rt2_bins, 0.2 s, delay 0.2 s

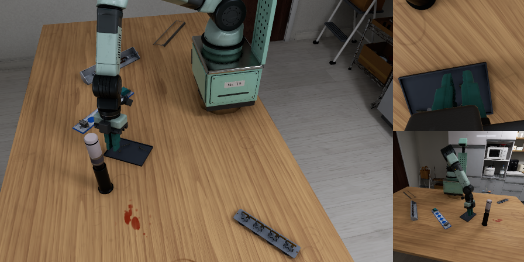R 446 238 60, 9 16 -98, 85 -52 0, 13. Camera 345 1025 859, -17 -70 -70, -98 22 2

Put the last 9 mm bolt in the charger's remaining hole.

0 125 124 116 127 128 127 219
